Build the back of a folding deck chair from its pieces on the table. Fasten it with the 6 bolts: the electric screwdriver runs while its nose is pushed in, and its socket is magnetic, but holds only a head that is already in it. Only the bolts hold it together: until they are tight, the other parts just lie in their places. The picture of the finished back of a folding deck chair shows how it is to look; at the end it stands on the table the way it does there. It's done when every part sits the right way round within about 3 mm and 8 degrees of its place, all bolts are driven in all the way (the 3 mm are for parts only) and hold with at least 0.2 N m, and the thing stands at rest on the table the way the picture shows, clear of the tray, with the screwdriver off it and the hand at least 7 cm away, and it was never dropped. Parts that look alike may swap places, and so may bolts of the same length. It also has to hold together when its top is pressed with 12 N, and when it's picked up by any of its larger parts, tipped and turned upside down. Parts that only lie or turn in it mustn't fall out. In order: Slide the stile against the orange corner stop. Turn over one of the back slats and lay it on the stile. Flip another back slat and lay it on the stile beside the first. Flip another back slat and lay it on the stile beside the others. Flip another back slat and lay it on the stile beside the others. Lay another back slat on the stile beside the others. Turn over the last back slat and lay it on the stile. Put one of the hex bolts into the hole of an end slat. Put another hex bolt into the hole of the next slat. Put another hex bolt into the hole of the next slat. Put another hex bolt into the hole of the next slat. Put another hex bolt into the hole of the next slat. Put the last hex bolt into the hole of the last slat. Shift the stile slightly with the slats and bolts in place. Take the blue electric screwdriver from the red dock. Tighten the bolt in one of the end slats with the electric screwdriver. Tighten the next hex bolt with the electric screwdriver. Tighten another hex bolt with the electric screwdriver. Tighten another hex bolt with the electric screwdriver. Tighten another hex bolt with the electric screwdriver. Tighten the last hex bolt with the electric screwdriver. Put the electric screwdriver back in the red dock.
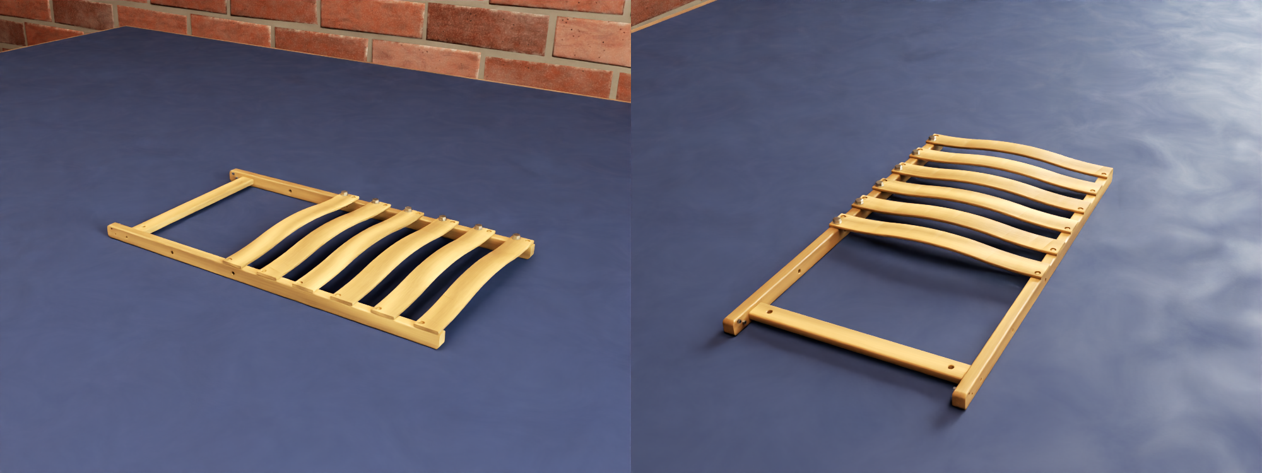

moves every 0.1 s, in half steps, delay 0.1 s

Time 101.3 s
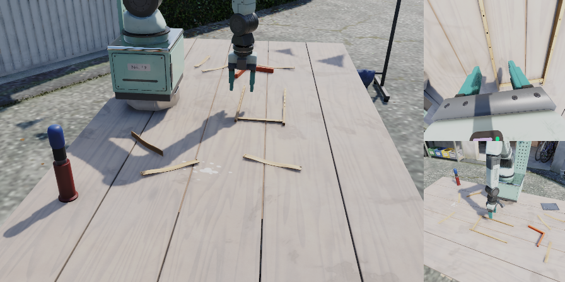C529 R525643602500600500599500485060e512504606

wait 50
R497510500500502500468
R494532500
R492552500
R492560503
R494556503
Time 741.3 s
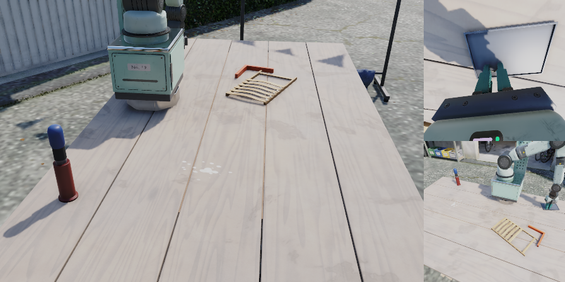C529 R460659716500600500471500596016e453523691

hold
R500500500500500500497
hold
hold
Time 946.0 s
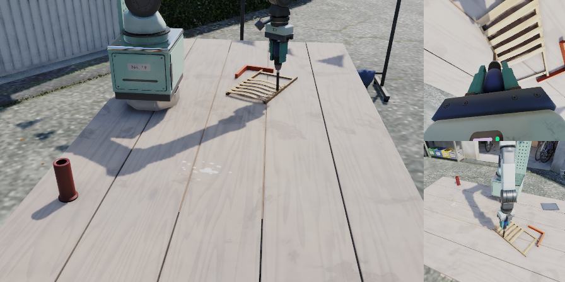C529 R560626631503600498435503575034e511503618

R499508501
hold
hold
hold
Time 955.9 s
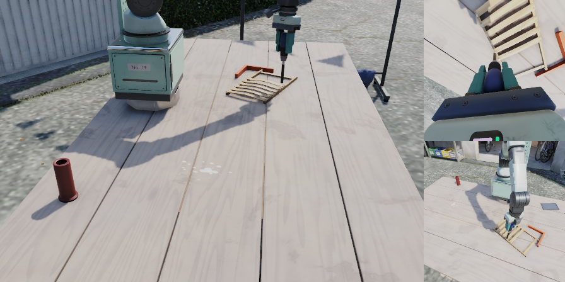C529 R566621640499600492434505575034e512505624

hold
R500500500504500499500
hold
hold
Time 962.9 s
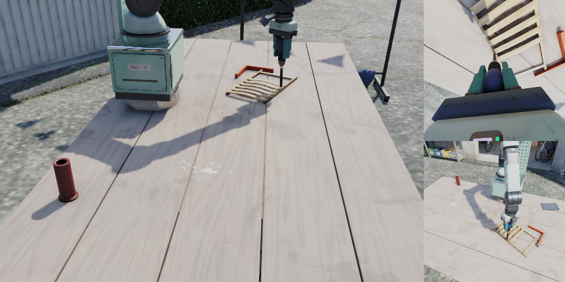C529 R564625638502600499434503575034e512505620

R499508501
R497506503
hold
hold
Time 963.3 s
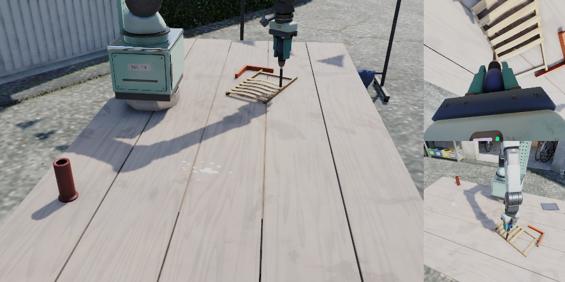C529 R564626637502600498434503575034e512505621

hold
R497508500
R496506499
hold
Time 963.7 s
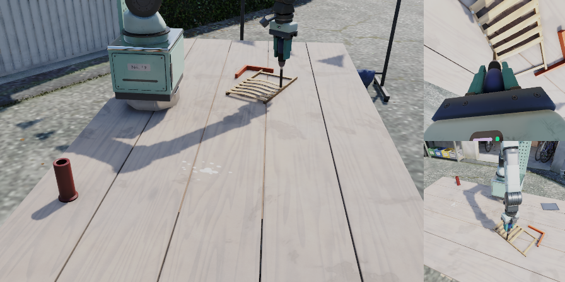C529 R564626638503600499434503575034e513505620

R496506499
hold
R496508499
hold
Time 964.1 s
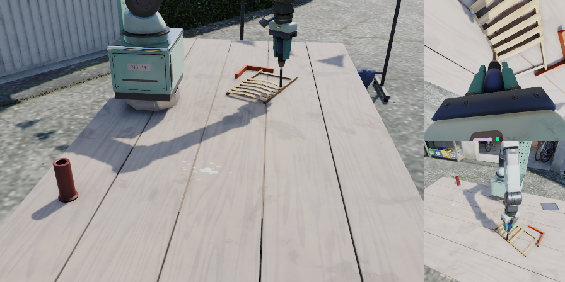C529 R564626638503600499434503575034e512505620

hold
hold
hold
R497508500
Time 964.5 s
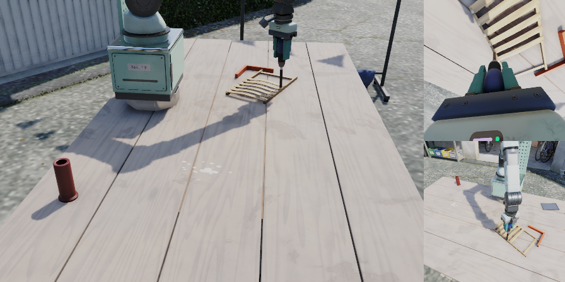C529 R564626638504600499434503575034e512505620

hold
hold
hold
R496508499
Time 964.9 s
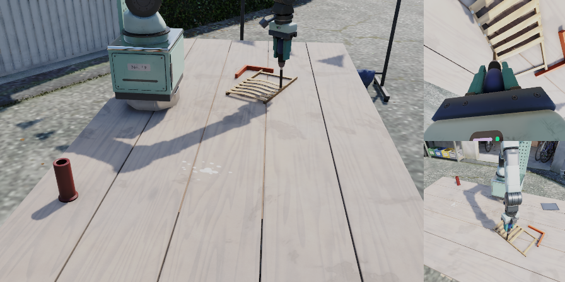C529 R564626638503600499434503575034e513505620

hold
hold
hold
hold
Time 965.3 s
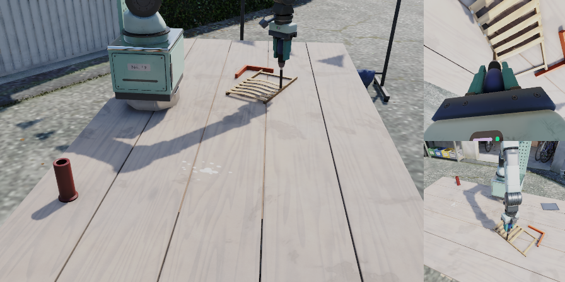C529 R564626638504600499434503575034e513505620

R496508499
hold
hold
hold
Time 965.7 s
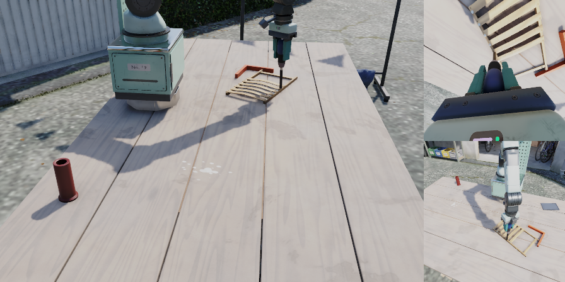C529 R564627638504600499434503575034e513505620

R497508500
hold
hold
hold
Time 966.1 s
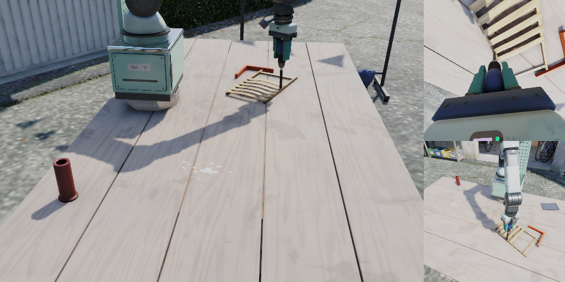C529 R564627638503600499434503575034e513506621

R496508499
hold
hold
hold
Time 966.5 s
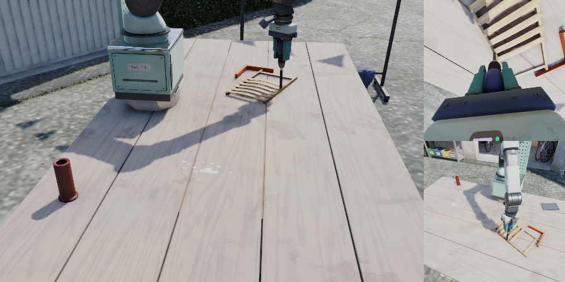C529 R564627638504600499434503575034e513506621

hold
R496508499
hold
hold
hold
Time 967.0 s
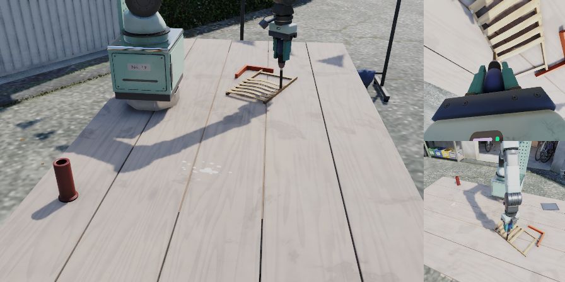C529 R564627638504600499434503575034e513506620

hold
hold
hold
hold
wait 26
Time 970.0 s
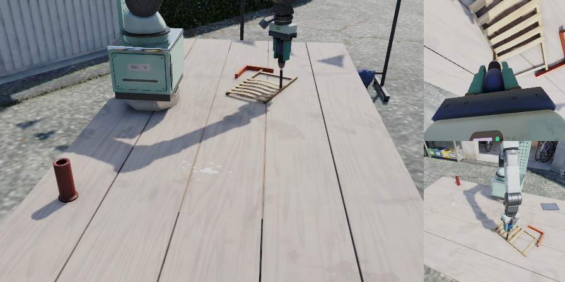C529 R564627638504600499434503575034e513506620

hold
hold
hold
hold
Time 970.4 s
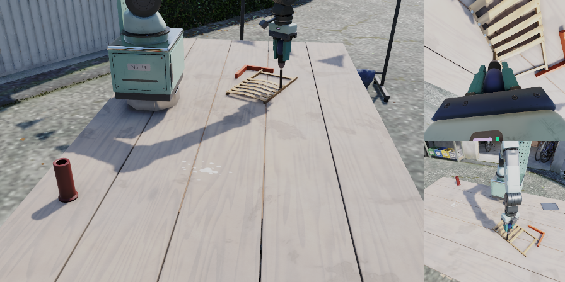C529 R564627638504600499434503575034e513506620

hold
hold
hold
hold
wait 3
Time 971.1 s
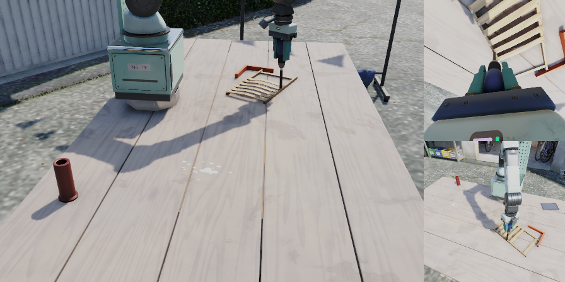C529 R564627638504600499434503575034e513506620

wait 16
R499506504494500506500
R503504511487500510500
R507504521480500514500
R511504528475500517500
R517508534472500520500
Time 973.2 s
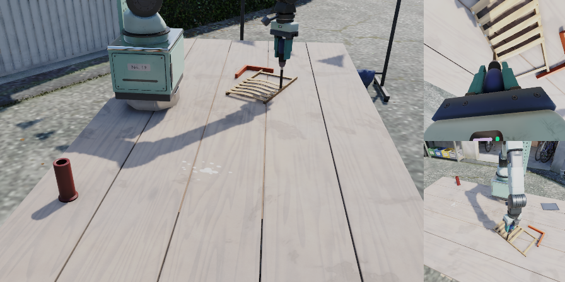C529 R565626640498600491434506575034e514508626

R520512534472500520500
R520516534472500520500
R519516532473500518500
R514516528477500514500
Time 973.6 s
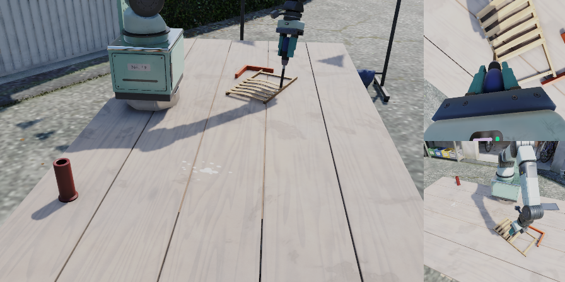C529 R569627646484593468433513573034e519523640

R510514521483500511500
R507508516490500507500
R506502508
R503494506
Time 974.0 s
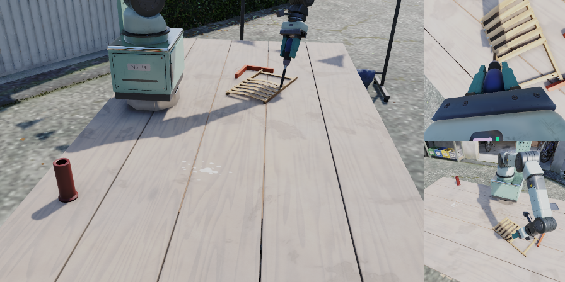C529 R572629651476586454431518570034e522538648

R501490504504500499500
R500484500511500494500
R500480494517502489500
R497476489523502486500
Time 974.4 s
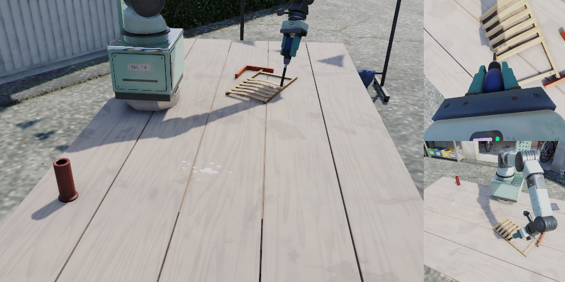C529 R572628652477588458432516571034e522535647

R494476486528500483500
R491474483532500481500
R490476482531500480500
R490482484530500481500
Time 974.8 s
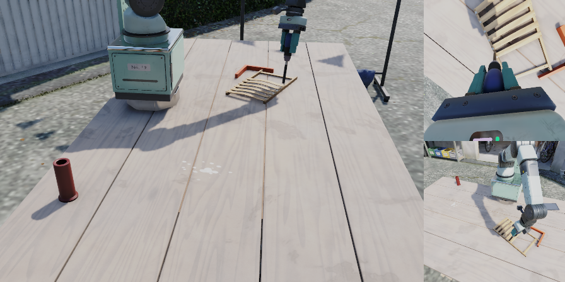C529 R571623649488596476434510574034e518518637

R493488487525500483500
R496496490520500486500
R497502494514500491500
R497502497507500496500
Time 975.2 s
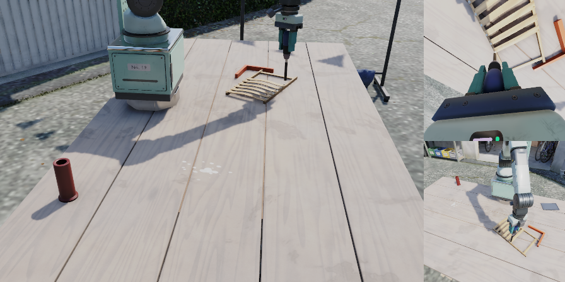C529 R570621646501600495434505575034e513508627

hold
R500498500
hold
hold
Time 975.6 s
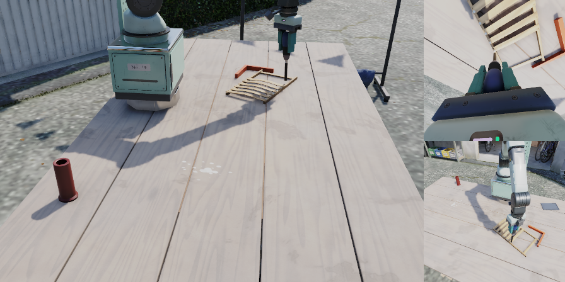C529 R569622646503600498435503576034e513507625

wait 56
R500500500
R496506496
R493512493
R494516494
R499516499
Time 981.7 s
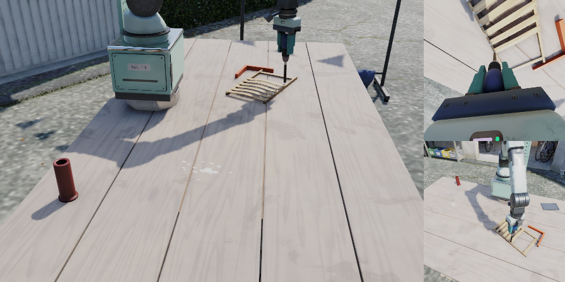C529 R569624645503600498435503576034e513507625

R500516500
R500516500
R500512500
R499506501
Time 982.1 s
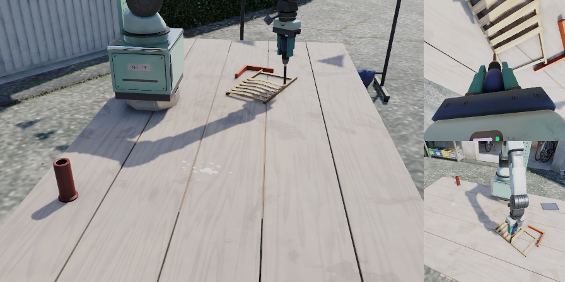C529 R569626644503600497435504576034e514508625

R497506503
R499506504504500501500
hold
hold
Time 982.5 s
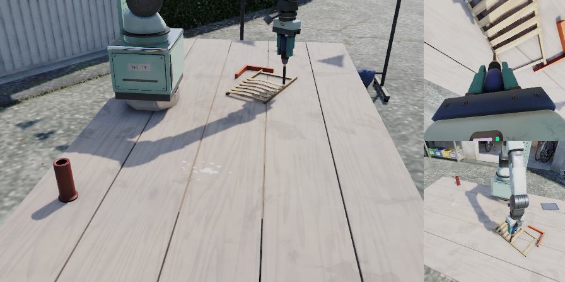C529 R569625645502600498435503576034e514508625

R497508500
hold
hold
R497506500500500500500
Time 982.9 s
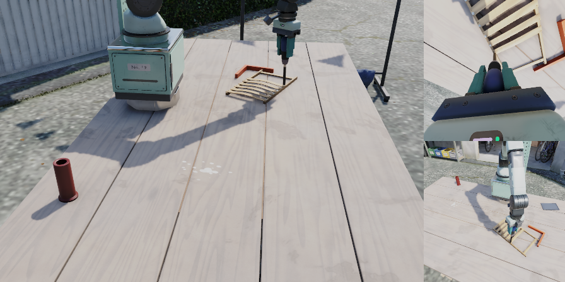C529 R568626645502600498435503576034e514508625

hold
hold
R497508500
hold
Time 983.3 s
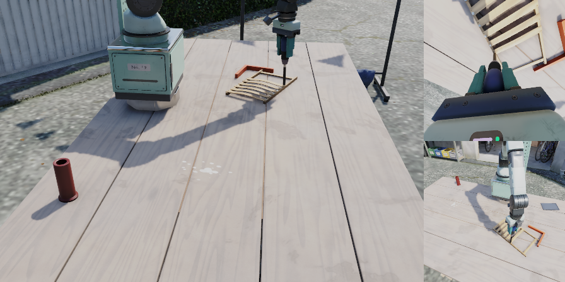C529 R568626645503600498435503576034e514508625

hold
hold
hold
R499508499
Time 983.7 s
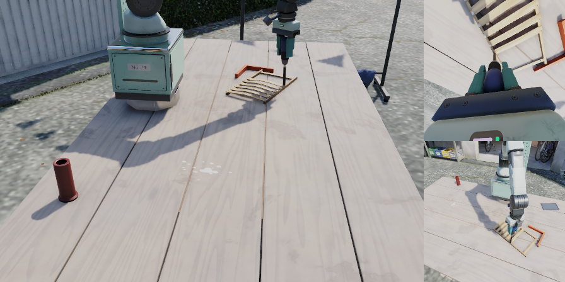C529 R568626645503600498435503576034e514508625

hold
hold
hold
R497508500
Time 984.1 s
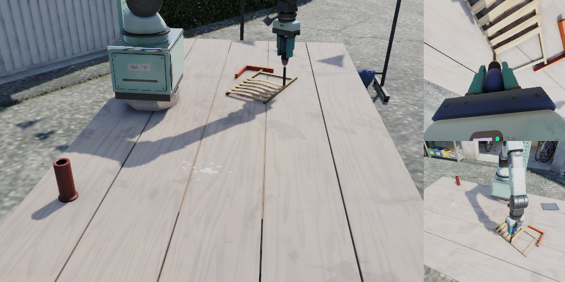C529 R568626644503600498435503576034e514508625

hold
hold
hold
hold
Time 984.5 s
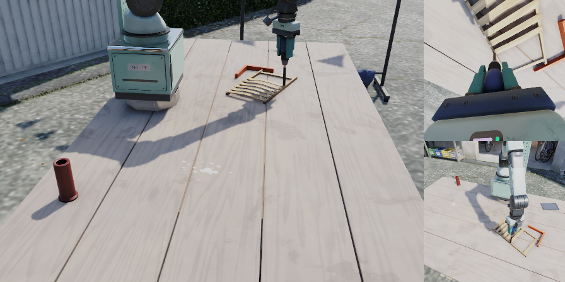C529 R568627645503600498435503576034e514508625

R497508500
hold
hold
hold
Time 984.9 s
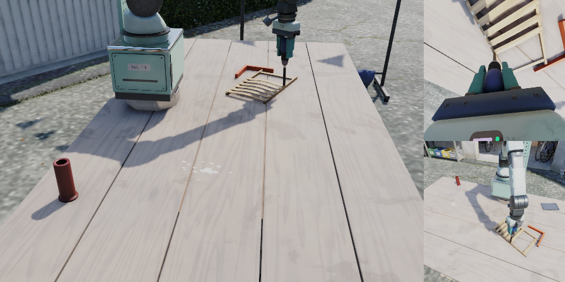C529 R568627645503600498435503576034e514509625

hold
R497508500
hold
hold
